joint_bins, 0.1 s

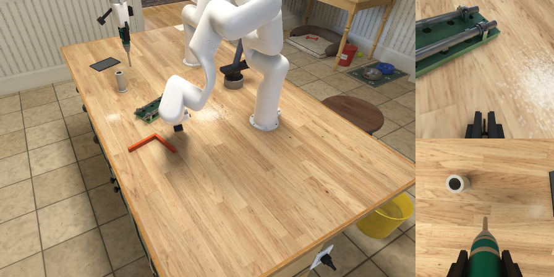R joints 2 -18 3 132 1 66 -1, 439 -299 245, -1 -1 -100, 8 -100 1, 37. L joints -7 18 8 133 42 62 -135, 402 191 48, -36 -62 -69, -93 33 18, 6. Camera 769 1074 771, -38 -65 -66, -87 50 0

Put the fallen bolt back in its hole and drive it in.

128 128 128 128 128 128 128 0 131 125 128 130 129 125 144 1
